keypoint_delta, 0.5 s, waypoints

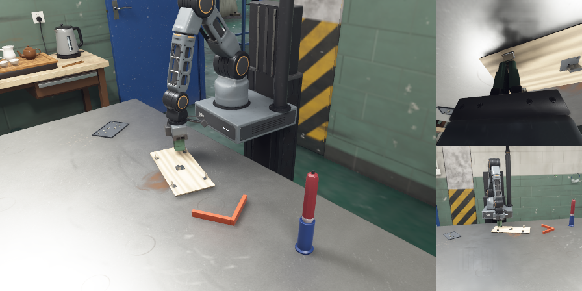R -157 681 1284, 0 100 1, 25 1 -97, 5. Base. Camera 1477, -1 47 88, 100 2 0

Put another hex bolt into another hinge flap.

R500504501500500505502500496 B500500500
